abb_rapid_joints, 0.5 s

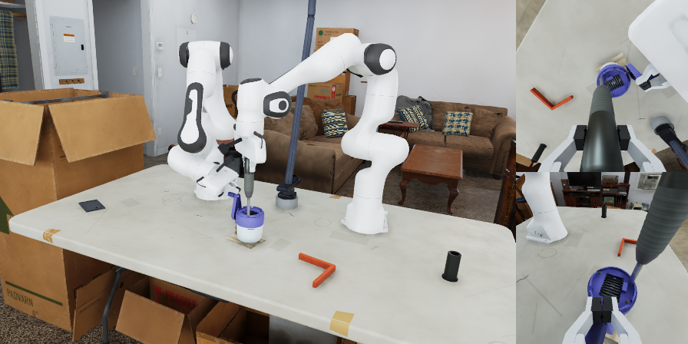R joints -8 5 31 151 96 63 -155, 391 -56 183, -10 93 -34, 99 11 1, 1. L joints 11 -4 30 128 2 56 -3, 444 17 296, 0 1 -100, -68 -73 -1, 33. Camera 1617 576 662, -87 -39 -28, -42 91 4
T_ROB_R: MoveAbsJ [-8.3,4.9,31.5,151.5,95.8,62.7,-155.0], vmax, fine, tool0;
T_ROB_R: g_MoveTo 1.3;
T_ROB_L: MoveAbsJ [11.1,-3.5,30.4,127.7,1.6,55.8,-2.6], vmax, fine, tool0;
T_ROB_L: g_MoveTo 33.0;

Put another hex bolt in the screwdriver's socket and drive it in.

T_ROB_R: MoveAbsJ [-8.2,5.2,31.5,151.5,95.8,62.4,-155.2], vmax, fine, tool0;
T_ROB_R: g_MoveTo 5.7;
T_ROB_L: MoveAbsJ [11.1,-3.1,30.4,128.3,1.5,54.7,-2.5], vmax, fine, tool0;
T_ROB_L: g_MoveTo 20.2;
